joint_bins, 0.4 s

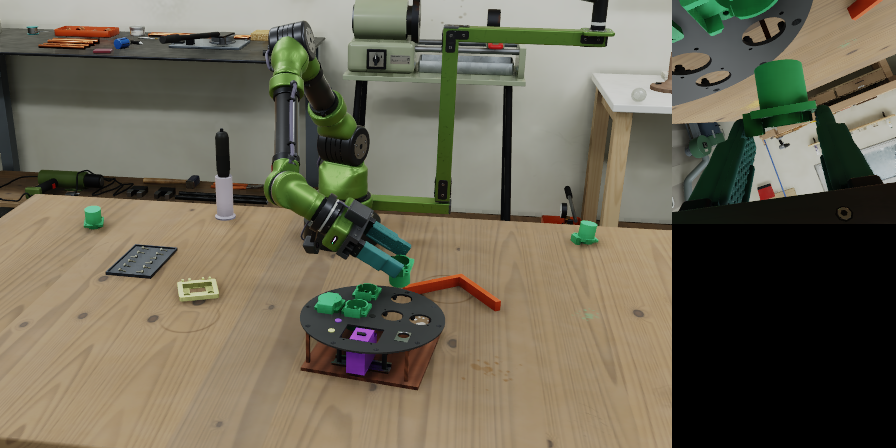R joints 24 35 24 103 36 72 -134, 429 154 905, 2 87 -50, -97 14 21, 48. Camera 1726 242 1466, -92 -14 -36, -15 99 1

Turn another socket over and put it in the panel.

123 137 123 131 136 121 118 104
